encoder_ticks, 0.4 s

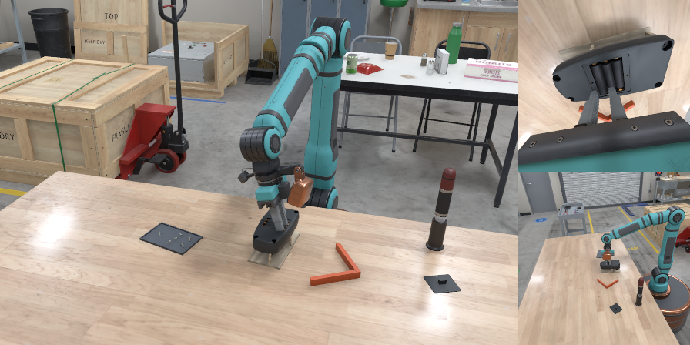R joints 10 -7 119 17 69 -100, 564 -27 91, 4 28 -96, -99 12 -1, 19. Camera 1648 191 787, -87 -23 -44, -26 97 1
2163,1973,3403,2245,2831,911,19

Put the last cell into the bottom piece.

2164,1971,3406,2245,2832,911,0
